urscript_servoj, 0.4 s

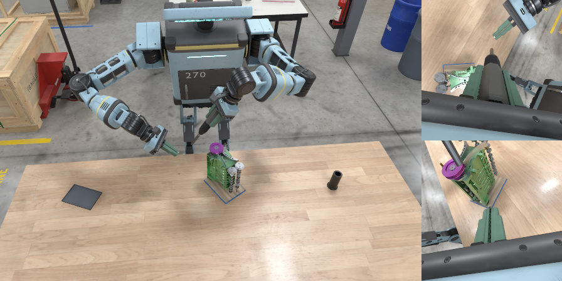R joints 80 63 -76 115 -79 41 -28, 457 -162 214, 22 74 -64, 93 -35 -9, 2. L joints 108 21 -68 89 -75 86 1, 475 -10 402, -8 -49 -87, -93 -28 25, 31. Torso joints 474. Base. Camera 1338 -83 1191, -69 6 -72, 9 100 0
servoj([1.3944, 1.0986, -1.3229, 2.0113, -1.3846, 0.7162, -0.4936]) # right
rq_move(251) # right
servoj([1.8832, 0.3679, -1.1934, 1.5533, -1.3021, 1.4964, 0.0090]) # left
rq_move(184) # left
set_torso([0.474])
set_base([0.000, 0.000, 0.0000])

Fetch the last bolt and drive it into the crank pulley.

servoj([1.4265, 0.9893, -1.2827, 1.9938, -1.3381, 0.7787, -0.6292]) # right
rq_move(255) # right
servoj([1.8835, 0.3692, -1.1916, 1.5545, -1.3004, 1.4958, 0.0093]) # left
rq_move(255) # left
